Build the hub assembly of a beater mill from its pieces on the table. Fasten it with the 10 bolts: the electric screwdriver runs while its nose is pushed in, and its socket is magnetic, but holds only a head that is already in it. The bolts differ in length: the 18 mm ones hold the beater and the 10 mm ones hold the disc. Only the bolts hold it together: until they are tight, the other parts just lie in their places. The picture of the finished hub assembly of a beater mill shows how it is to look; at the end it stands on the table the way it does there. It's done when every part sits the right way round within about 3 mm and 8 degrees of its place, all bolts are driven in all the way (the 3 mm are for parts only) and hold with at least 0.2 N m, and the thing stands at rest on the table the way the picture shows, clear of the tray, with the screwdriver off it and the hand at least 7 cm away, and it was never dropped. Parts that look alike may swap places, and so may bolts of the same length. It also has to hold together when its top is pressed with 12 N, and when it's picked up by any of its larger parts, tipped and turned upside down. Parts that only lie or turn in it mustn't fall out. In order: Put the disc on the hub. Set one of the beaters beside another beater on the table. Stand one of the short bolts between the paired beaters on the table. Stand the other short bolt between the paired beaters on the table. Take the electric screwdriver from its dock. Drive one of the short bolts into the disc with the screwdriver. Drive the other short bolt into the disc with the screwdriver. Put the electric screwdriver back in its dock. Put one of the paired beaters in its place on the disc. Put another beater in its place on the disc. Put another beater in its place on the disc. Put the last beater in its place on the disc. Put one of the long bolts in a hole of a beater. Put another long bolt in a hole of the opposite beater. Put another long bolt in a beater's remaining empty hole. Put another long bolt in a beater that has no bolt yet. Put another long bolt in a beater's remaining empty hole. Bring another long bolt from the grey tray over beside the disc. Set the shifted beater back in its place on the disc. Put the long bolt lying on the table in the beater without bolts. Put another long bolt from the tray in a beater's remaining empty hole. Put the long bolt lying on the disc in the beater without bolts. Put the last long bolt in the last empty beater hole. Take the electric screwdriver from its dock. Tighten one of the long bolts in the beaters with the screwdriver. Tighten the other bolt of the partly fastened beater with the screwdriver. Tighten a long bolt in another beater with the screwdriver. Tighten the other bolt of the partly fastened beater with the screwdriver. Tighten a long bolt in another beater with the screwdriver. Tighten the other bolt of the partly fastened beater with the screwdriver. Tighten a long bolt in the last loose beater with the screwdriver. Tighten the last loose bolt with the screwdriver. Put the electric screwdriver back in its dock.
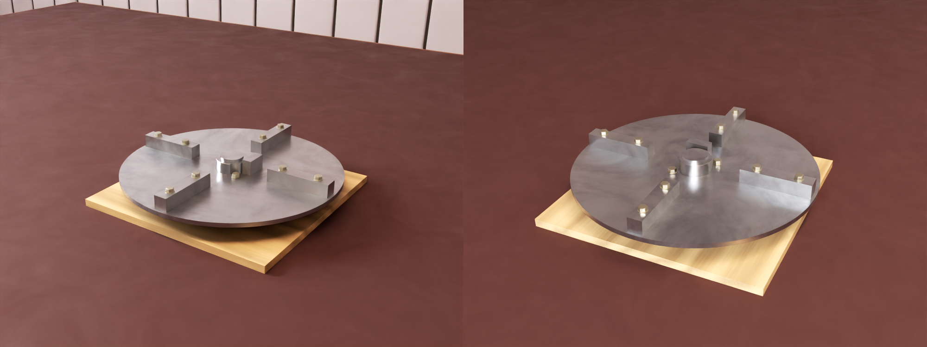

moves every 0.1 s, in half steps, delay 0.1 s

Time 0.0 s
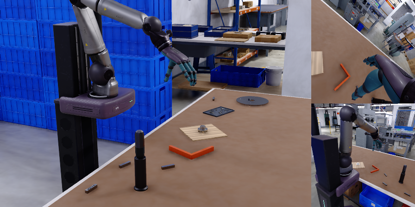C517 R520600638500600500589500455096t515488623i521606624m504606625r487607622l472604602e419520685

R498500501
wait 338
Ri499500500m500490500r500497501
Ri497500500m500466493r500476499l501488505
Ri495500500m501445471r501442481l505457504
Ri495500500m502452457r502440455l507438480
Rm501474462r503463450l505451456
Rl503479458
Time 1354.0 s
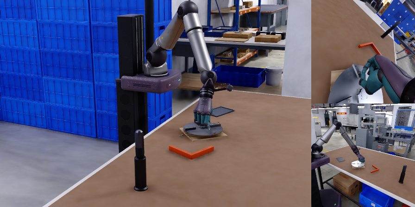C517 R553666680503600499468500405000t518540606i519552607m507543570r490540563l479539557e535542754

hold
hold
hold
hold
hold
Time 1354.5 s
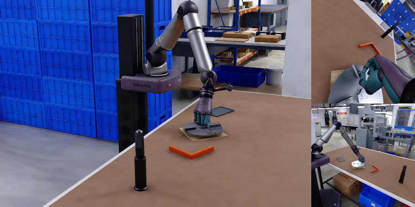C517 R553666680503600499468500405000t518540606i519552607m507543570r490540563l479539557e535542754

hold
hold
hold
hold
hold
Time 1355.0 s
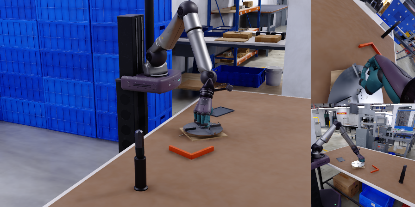C517 R553666680503600499468500405000t518540606i519552607m507543570r490540563l479539557e535542754

hold
hold
hold
hold
hold
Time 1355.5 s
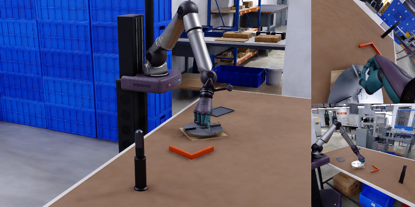C517 R553666680503600499468500405000t518540606i519552607m507543570r490540563l479539557e535542754

hold
hold
hold
hold
hold
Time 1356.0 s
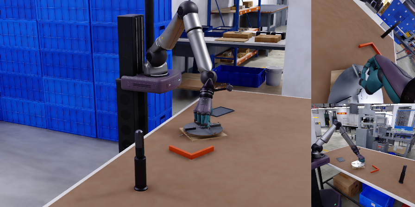C517 R553666680503600499468500405000t518540606i519552607m507543570r490540563l479539557e535542754

hold
hold
hold
hold
hold
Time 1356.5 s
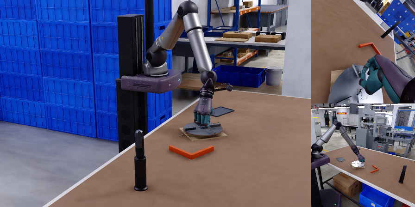C517 R553666680503600499468500405000t518540606i519552607m507543570r490540563l479539557e535542754

hold
hold
hold
hold
hold
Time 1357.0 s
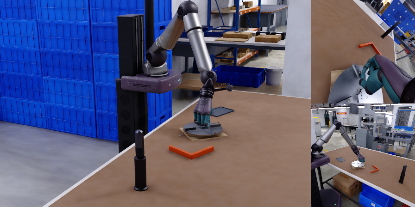C517 R553666680503600499468500405000t518540606i519552607m507543570r490540563l479539557e535542754

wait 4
Rt500503499i500497499
R498496504t501511494i502490494r500501499l500500499
R496492505t502513492i503488492m500500499
R494486509t501508494i501494495m499500500l501500500
R492482513t500499498i500503499m500500503r500499503l500500502
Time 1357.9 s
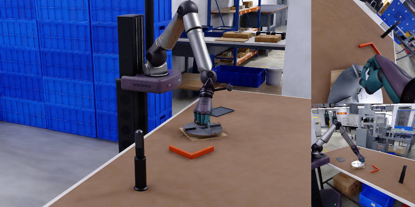C517 R552665681503600499468500405000t518541606i519551607m507543570r490541562l478539556e535542754

R491482516t500494501i499509501m500499504r500499504l500500503
R491486518t500493502r500499503l500500502
R493490514m500501502r500500502l500500502
R495492511m500501501
Rt500499500
